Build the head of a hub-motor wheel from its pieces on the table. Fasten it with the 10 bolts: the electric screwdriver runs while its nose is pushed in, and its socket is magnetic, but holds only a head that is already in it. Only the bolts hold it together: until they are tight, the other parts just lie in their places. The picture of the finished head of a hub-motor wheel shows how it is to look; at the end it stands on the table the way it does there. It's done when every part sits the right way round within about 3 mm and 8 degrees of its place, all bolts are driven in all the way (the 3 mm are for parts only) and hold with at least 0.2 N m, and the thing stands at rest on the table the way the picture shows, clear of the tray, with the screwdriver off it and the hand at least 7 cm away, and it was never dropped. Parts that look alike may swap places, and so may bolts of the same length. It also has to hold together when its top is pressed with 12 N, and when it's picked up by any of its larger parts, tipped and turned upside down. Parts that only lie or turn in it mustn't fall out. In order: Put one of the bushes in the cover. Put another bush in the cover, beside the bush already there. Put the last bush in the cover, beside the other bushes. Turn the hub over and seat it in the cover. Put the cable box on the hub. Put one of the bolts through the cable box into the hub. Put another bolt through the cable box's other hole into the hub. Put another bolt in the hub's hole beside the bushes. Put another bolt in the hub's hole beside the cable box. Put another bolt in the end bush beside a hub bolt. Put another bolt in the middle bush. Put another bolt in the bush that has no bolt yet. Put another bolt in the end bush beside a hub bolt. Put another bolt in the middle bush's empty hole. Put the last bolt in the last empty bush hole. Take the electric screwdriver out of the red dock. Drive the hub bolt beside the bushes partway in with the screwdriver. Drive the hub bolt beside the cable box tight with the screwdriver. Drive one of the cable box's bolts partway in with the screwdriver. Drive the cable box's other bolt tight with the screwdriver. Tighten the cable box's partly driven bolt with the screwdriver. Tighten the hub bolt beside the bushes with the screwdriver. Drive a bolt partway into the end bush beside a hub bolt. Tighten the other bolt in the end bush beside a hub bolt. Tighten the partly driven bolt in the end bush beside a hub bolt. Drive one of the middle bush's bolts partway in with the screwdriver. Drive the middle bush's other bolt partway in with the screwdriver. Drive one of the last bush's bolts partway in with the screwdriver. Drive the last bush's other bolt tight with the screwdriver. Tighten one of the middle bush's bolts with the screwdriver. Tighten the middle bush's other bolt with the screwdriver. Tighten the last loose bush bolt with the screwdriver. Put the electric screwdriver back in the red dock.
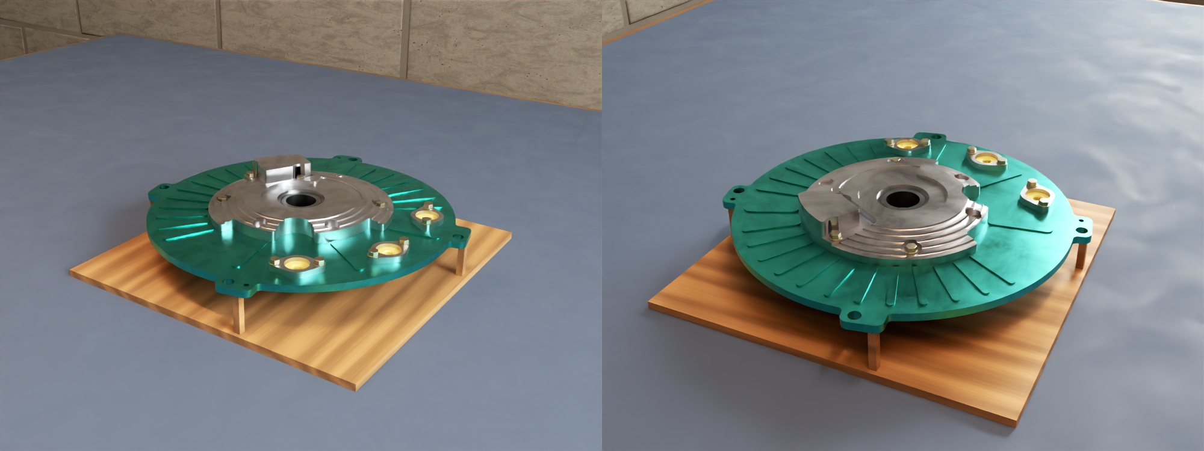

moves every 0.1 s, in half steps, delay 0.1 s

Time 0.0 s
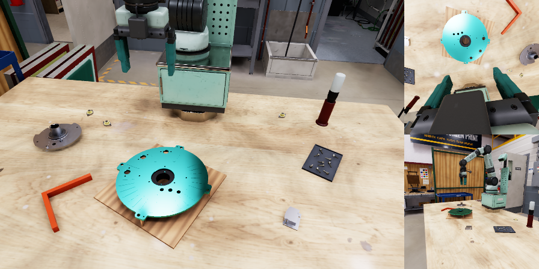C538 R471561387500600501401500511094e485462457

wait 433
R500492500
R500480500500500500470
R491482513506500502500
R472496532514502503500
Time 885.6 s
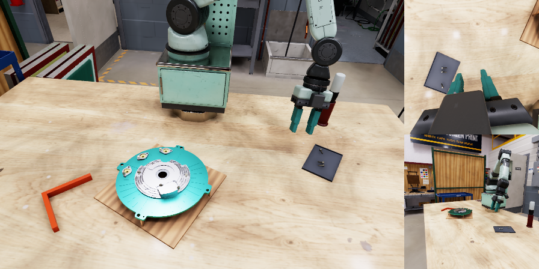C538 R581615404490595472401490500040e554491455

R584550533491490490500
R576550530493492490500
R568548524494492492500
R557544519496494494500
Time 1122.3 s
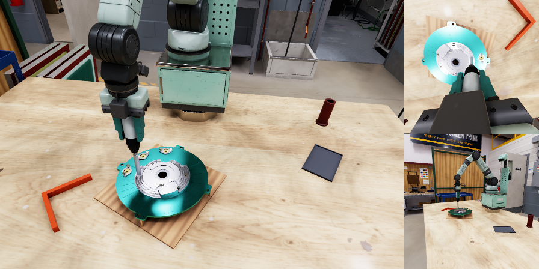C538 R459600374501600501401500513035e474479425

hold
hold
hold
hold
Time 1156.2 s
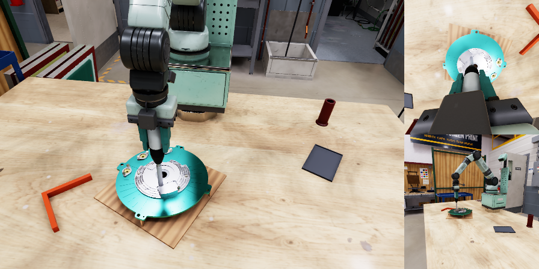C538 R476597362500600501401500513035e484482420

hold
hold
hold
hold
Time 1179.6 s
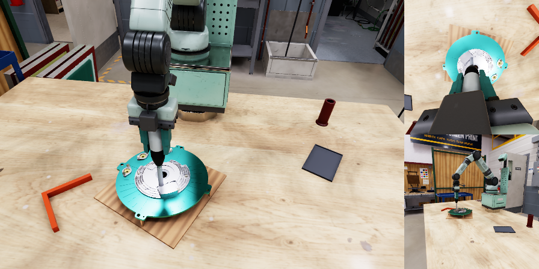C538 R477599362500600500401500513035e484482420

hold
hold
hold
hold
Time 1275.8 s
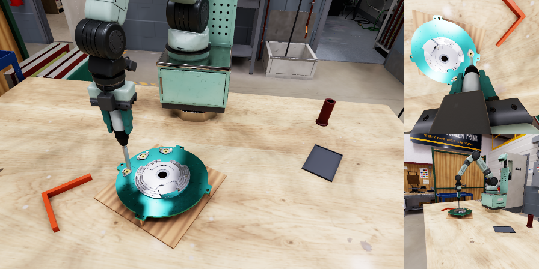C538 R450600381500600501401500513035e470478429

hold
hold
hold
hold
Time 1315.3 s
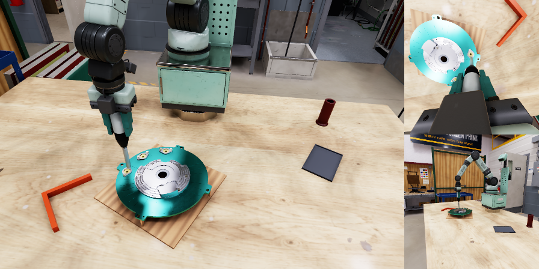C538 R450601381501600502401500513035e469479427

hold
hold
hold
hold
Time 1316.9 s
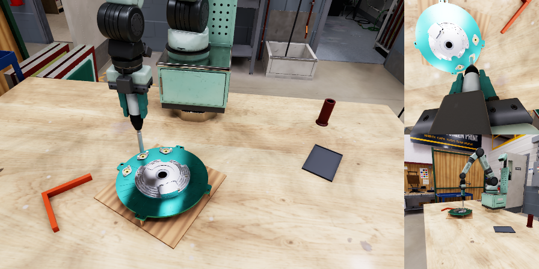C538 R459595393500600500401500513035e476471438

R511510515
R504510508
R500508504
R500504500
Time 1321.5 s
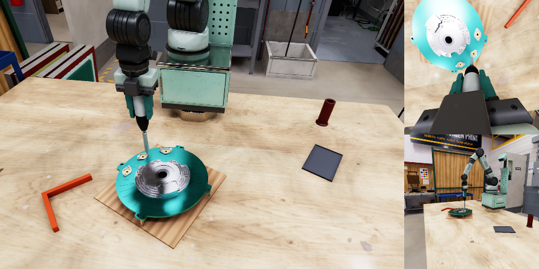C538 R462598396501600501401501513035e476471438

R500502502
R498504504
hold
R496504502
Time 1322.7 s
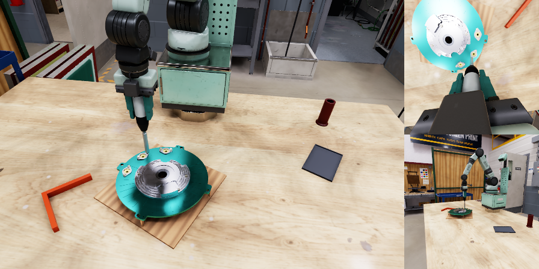C538 R462599396501600501401501513035e475471437

hold
R498504502
hold
R498506502
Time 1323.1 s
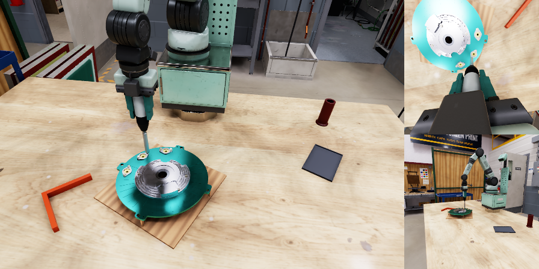C538 R462599396501600500401501513035e475471437

hold
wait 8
R498500500
R498494500
R498484500
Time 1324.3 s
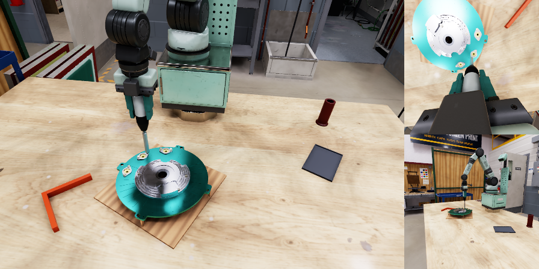C538 R461598396501600501401501513035e475471438

R500476498
R499478490
R499488484
R499496486
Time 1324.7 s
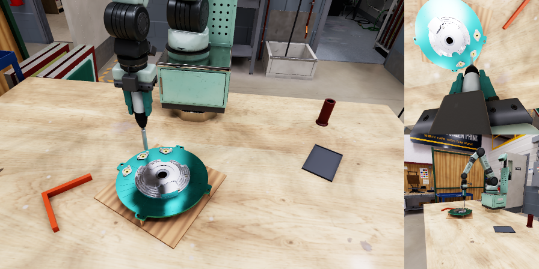C538 R461595395500600501401500513035e477470440

R500500492
R500502496
R500500498
hold
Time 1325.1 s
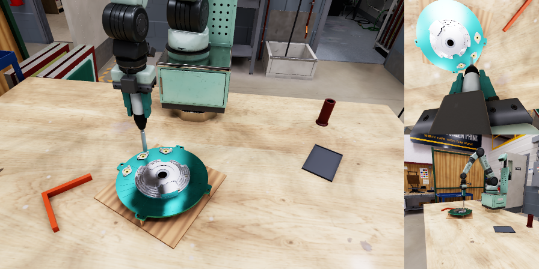C538 R461595393500600501401500513035e476470439

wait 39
R498498500
R494496498
R490494495
R481494491
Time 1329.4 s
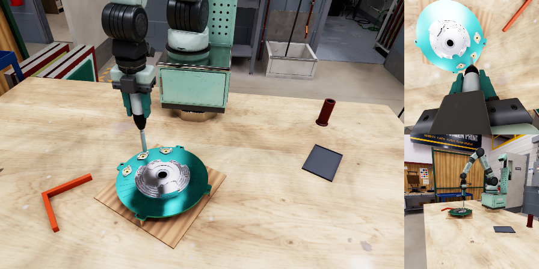C538 R460595393500600501401500513035e476470439

R477500489
R481506489
R488510493
R494510496
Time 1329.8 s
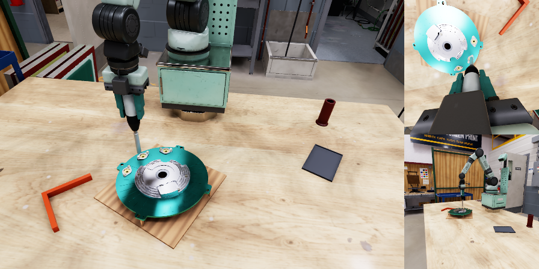C538 R456595391501600501401500513035e474472437

R498506498
hold
hold
hold
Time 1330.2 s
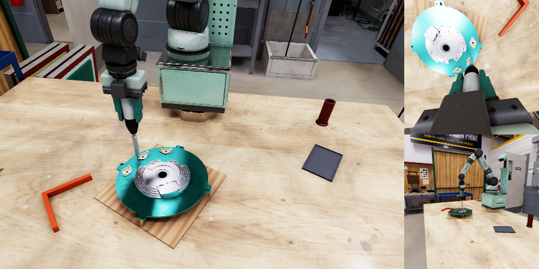C538 R456597390500600501401500513035e473473436

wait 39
R500500502
hold
R500502502
hold
R500502500
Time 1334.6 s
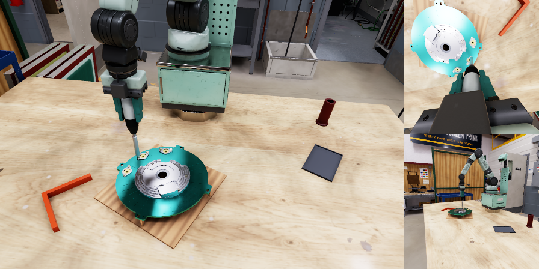C538 R456597390500600501401500513035e473473436

hold
R500502500
hold
R500502500
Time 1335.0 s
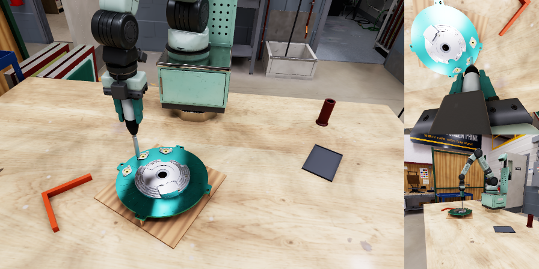C538 R456598390500600501401500513035e473473435

hold
R498502500
hold
R498500502
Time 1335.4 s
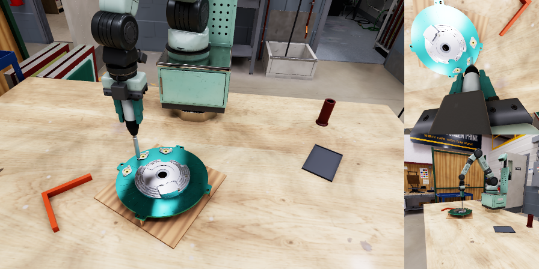C538 R456598390501600500401501513035e473473435

hold
R498502502
hold
hold
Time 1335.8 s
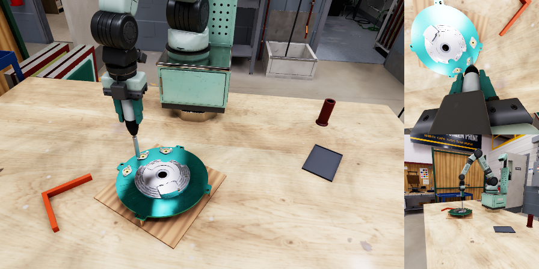C538 R455598391501600500401501513035e472473435

R498500500
hold
hold
hold
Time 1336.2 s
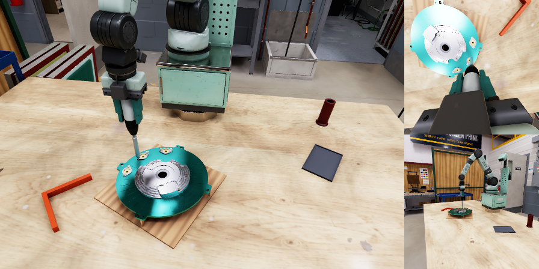C538 R455598391501600500401501513035e472473435

hold
hold
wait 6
R500496502
R500492500
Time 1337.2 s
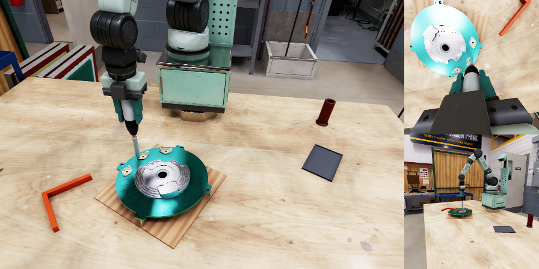C538 R455598391501600500401501513035e472473435

R502484498
R500476494
R499480490
R499490484
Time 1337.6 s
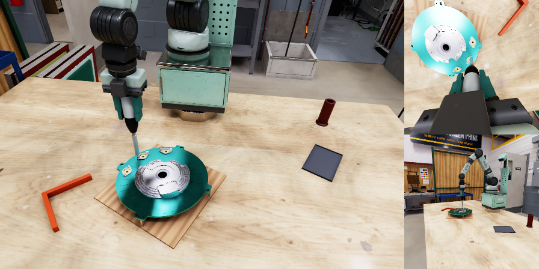C538 R455595390500600501401500513035e474472437

R499498488
R498500492
R498500496
hold
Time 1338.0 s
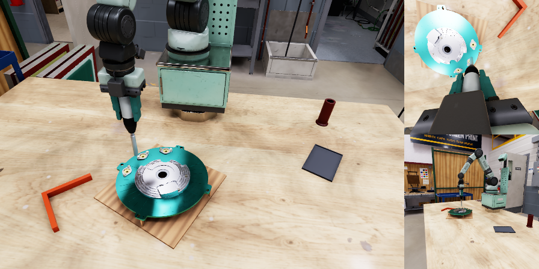C538 R455595388500600501401500513035e473472436

hold
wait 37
R502498504502500500500
R502496508
R503500512
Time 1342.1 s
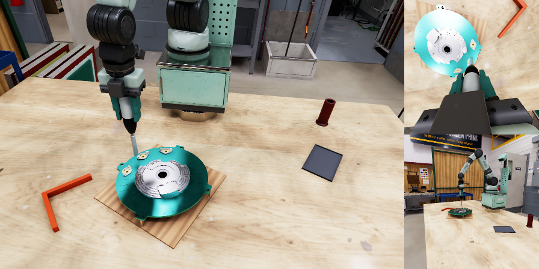C538 R455595388500600501401500513035e473473436

R503508514
R503510510
R502508504
R500504500
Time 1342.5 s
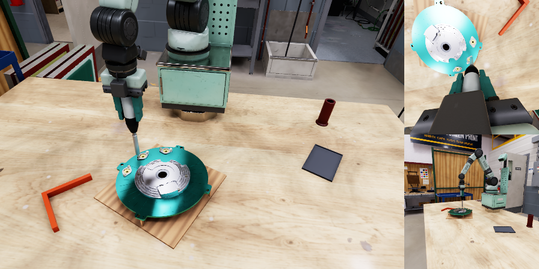C538 R456596391500600501401500513035e474472436

hold
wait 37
R502500498
R502502498
R500502498
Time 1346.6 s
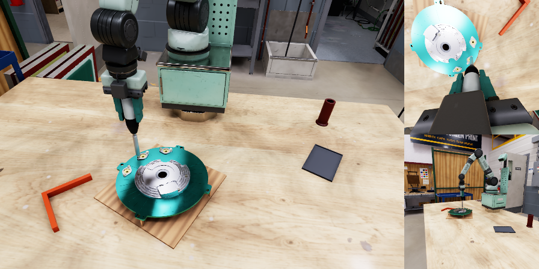C538 R456597390500600501401500513035e473473435

hold
R500500500
R500502500
R500502500
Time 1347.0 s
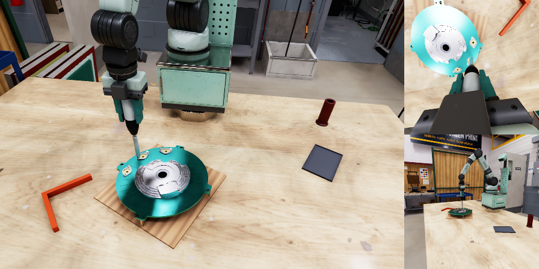C538 R456598390500600501401500513035e473473435

R500502500
hold
R498500502
R498502502
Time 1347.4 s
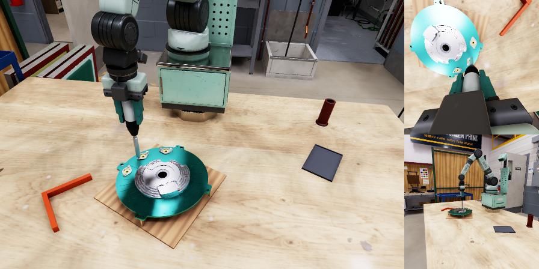C538 R456598390501600501401500513035e473473434

R498502502
hold
R498500502
hold
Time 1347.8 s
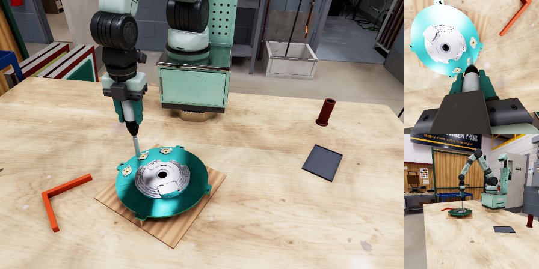C538 R456598390501600501401501513035e473473435

R498502502
hold
hold
R500500500
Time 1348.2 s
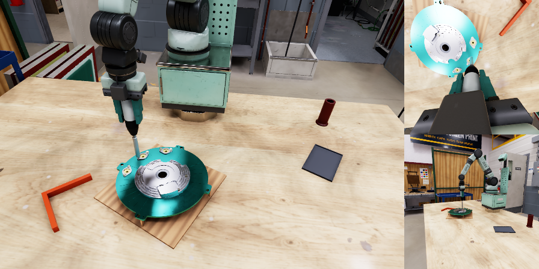C538 R455598390501600501401501513035e472473435

hold
hold
hold
hold
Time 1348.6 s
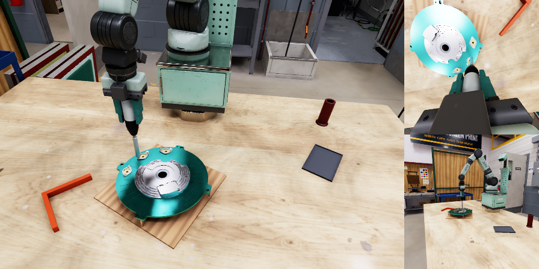C538 R455598390501600501401501513035e473473435

hold
hold
hold
hold
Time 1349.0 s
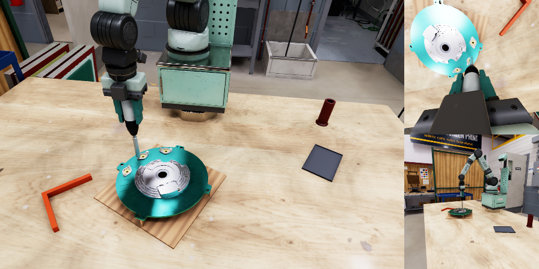C538 R455598390501600501401501513035e473473435

hold
hold
hold
R500494502
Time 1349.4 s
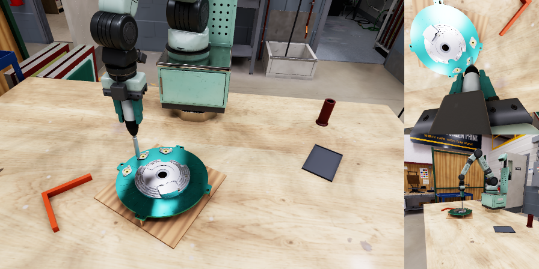C538 R455598390501600501401501513035e473473435

R500488500
R500480496500500500500
R498478494
R497484488
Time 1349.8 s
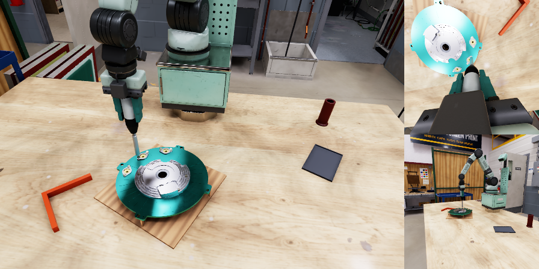C538 R455596390501600501401500513035e473472436

R497492484
R499500490
R500502494498500500500
hold
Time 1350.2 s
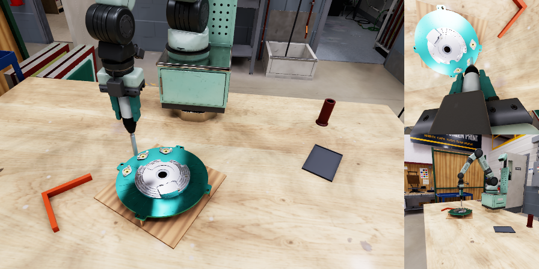C538 R455595388501600501401501513035e473473436

hold
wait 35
R502498502
R504494506
R509494512
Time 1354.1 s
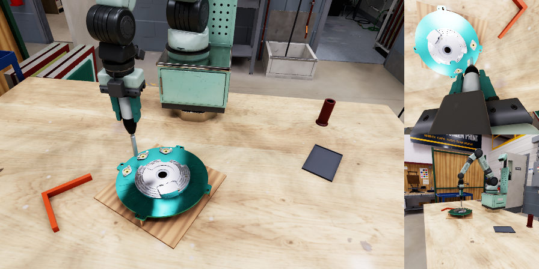C538 R455595388501600500401501513035e473473436

R515496519
R522498527
R522498531502500500500
R520500527
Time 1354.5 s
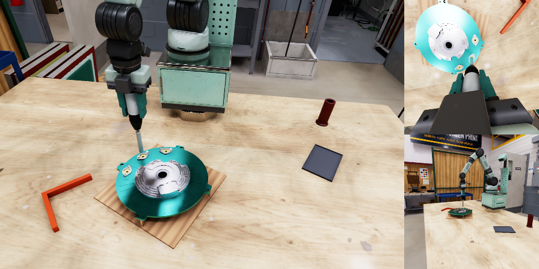C538 R459594392501600501401501513035e475471438

R515506519
R509510512
R504510506
R500506502
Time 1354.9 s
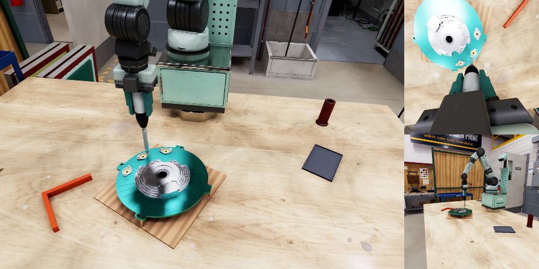C538 R462596396501600501401500513035e476470440

hold
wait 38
R500500498
hold
R500502498
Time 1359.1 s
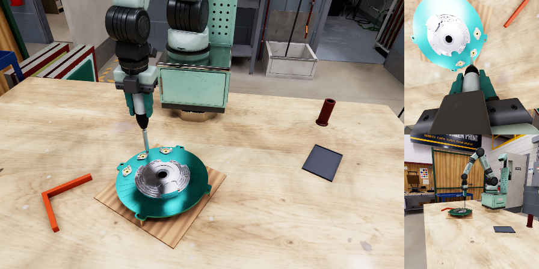C538 R461597396501600501401501513035e476470439

hold
R500500500
R500500500
R500502500
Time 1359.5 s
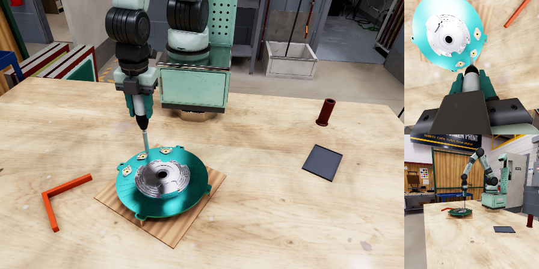C538 R461597396501600501401501513035e476471438

R500502500
hold
R500500500
R500502500
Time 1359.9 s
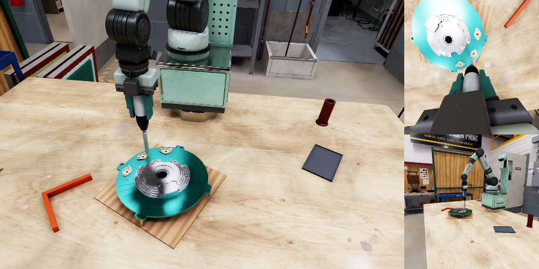C538 R461598396501600501401501513035e476471438

R498502502
hold
hold
hold
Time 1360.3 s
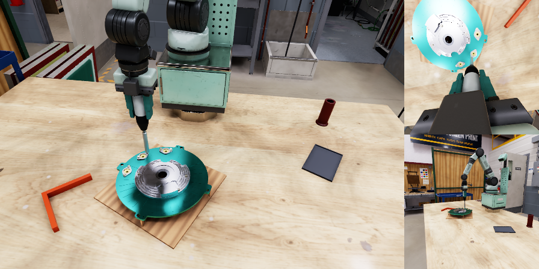C538 R461598396501600501401501513035e475471438

hold
hold
R500500502
hold
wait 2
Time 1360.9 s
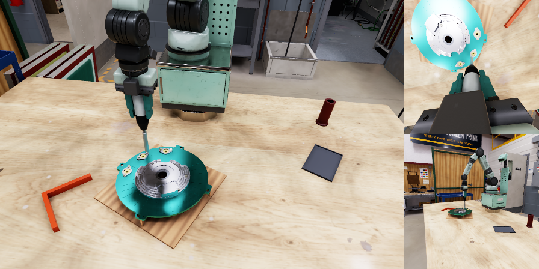C538 R461598396501600501401501513035e476471438

R500498500
hold
hold
hold
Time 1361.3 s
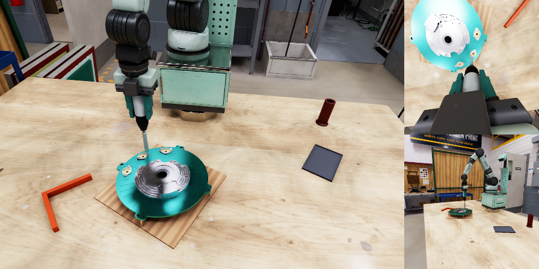C538 R461598396501600501401500513035e476471438

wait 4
R500500500
R500502500
R502506500
R502506498
R502508500
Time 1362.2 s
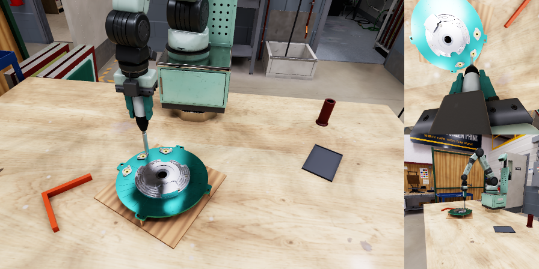C538 R461599396500600501401500513035e476471437

hold
R502504502
hold
R498504504
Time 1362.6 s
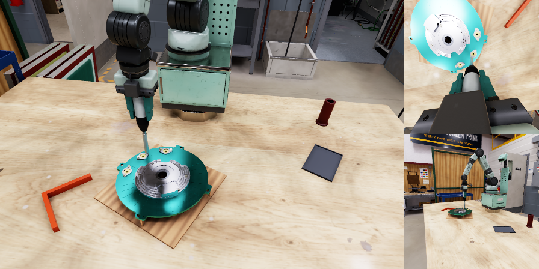C538 R461599396500600501401500513035e476471437

R498506502
R498506502
R498506500
hold
